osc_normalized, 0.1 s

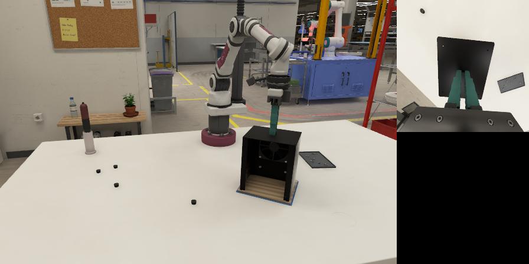R 463 47 209, 0 -1 -100, -79 61 0, 7. Camera 1206 -345 497, -92 19 -34, 20 98 -1

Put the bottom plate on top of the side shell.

[0.000, 0.000, -0.004, 0.003, -0.003, 0.000, 0.45]
